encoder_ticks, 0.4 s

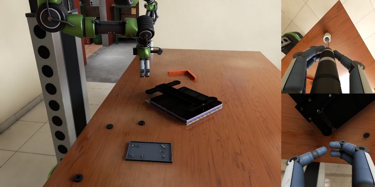R joints -24 -12 100 38 -86 92, 333 -41 126, 2 -5 -100, 34 -94 5, 5, tips 0 -11 129, 12 11 130, -12 11 130. L joints 85 21 80 23 -67 142, 173 785 242, -1 0 -100, 65 76 -1, 20, tips 0 19 145, 12 -17 146, -12 -19 146. Torso joints 798. Base. Camera 600 -1011 511, -25 87 -42, 96 27 -2
1776,1910,3182,2475,1075,3090,5,0,-11,129,12,11,130,-12,11,130,3011,2283,2955,2311,1281,3668,20,0,19,145,12,-17,146,-12,-19,146,798,0,0,2048

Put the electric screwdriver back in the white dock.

1776,1910,3182,2475,1075,3090,5,0,-11,128,12,10,130,-12,10,130,3017,2278,2896,2327,1338,3633,5,0,-12,129,12,4,137,-12,8,133,798,0,0,2048
